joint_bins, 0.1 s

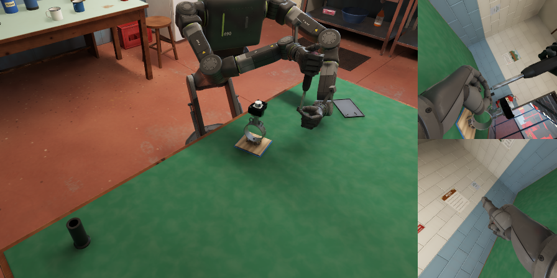R joints 71 -1 -64 83 -29 -72 157, 650 111 376, 79 61 6, 60 -79 12, 0, tips 66 95 80, 22 39 69, 5 36 65, -11 35 65, -29 46 73. L joints 80 27 -125 60 -107 -61 -59, 609 57 151, -9 -95 31, -100 10 -1, 0, tips 18 -41 106, 19 -53 107, 7 -44 68, -10 -41 61, -21 -40 55. Torso joints 247. Base. Camera 1429 -578 835, -73 24 -64, 31 95 0

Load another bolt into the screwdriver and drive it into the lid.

128 128 128 128 128 128 128 0 128 128 128 128 128 128 128 128 128 128 128 128 128 128 128 128 128 128 128 128 128 128 0 128 128 128 128 128 128 128 128 128 128 128 128 128 128 128 128 128 128 128
